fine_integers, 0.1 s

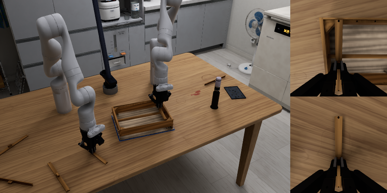R 502 -300 32, 0 1 -100, 32 -95 -1, 7. L 429 128 110, -6 1 -100, -20 -98 0, 7. Camera 1466 -515 955, -74 39 -55, 48 88 -1
50178,-29972,3230,-30925,-5059,31,676,42904,12761,10966,-31231,3202,895,674

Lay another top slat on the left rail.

50174,-29979,3236,-30922,-5057,25,37,42905,12753,10766,-31181,3265,901,10
